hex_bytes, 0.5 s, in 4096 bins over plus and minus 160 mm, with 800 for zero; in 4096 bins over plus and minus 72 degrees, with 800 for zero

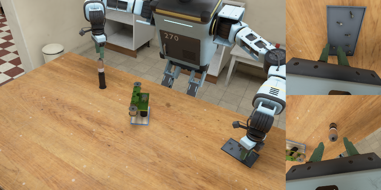R -232 623 1186, 0 100 0, -48 -1 88, 59. L 477 825 641, 0 100 1, 84 0 55, 24. Base. Camera 861, 2 61 79, 100 -3 0

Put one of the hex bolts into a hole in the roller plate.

80080080080080080075B7F48328A38007F2800DE7800800800
